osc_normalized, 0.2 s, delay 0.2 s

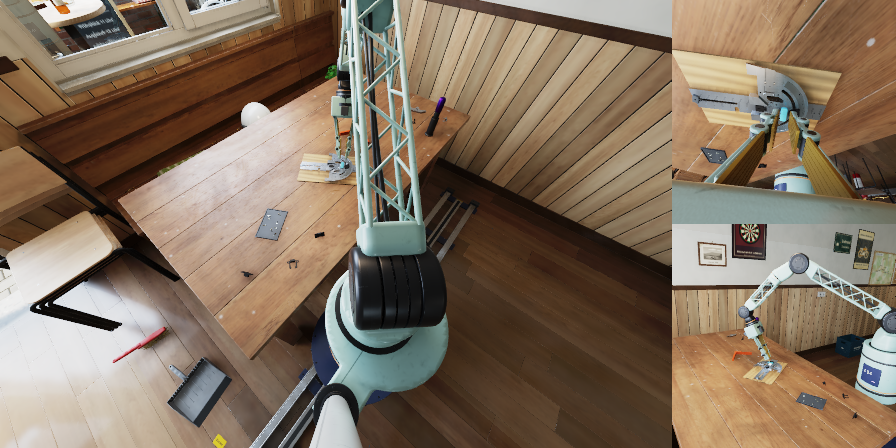R 560 -542 841, -28 40 -87, -83 -55 1, 20. Base. Head -50 57. Camera 24 156 1571, 35 -42 -84, -77 -64 0

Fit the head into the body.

[0.006, -0.010, 0.066, -0.233, -0.173, -0.008, 0.77, 0.000, 0.000, 0.000, 0.000, 0.000]
